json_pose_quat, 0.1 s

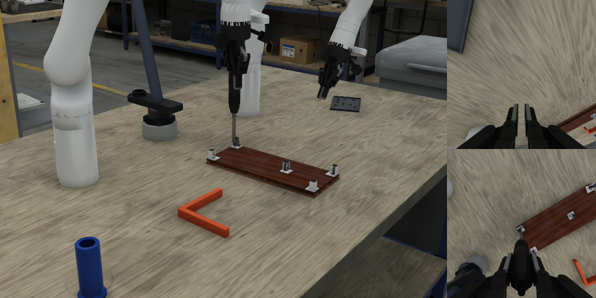R 241 42 207, 0 0 -100, 87 -49 0, 28. L 286 432 94, -8 -42 -90, 79 -58 20, 10. Camera 1074 -1027 571, -58 72 -38, 77 63 1
{"right": {"position": [0.241, 0.042, 0.207], "rotation": [0.000, 0.862, 0.507, 0.003], "gripper": 0.028}, "left": {"position": [0.286, 0.432, 0.094], "rotation": [0.178, 0.879, 0.423, -0.131], "gripper": 0.010}}

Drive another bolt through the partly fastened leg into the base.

{"right": {"position": [0.241, 0.041, 0.208], "gripper": 0.000}, "left": {"position": [0.285, 0.466, 0.089], "rotation": [0.126, 0.821, 0.543, -0.122]}}
